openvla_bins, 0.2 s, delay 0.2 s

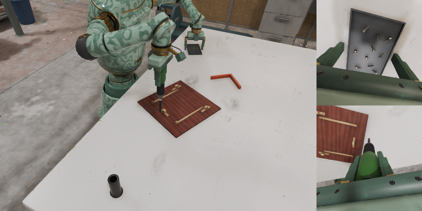R 9 -99 860, -1 74 68, -44 60 -66, 37. L 256 -412 1602, -1 74 68, 100 -1 3, 110. Base. Camera 792, 0 -74 -68

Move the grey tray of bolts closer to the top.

128 128 128 128 128 128 2 128 128 128 128 128 128 198 128 128 128
